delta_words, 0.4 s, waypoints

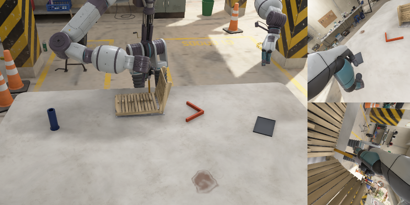R 28 810 1583, 76 43 49, -62 23 75, 0, tips 86 117 97, 31 56 100, 7 49 87. L 624 732 1536, 0 100 0, 32 0 95, 16, tips 24 -33 133, 26 -84 135, 9 -55 93. Base. Camera 966, 0 54 84, 100 0 0

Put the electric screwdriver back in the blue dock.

R left 47 up 24 near 28 tipaway 12 tipright 20t497501501i500500494m501502494 L left 1 close 1t500500500i500500500m500500500 B500500500
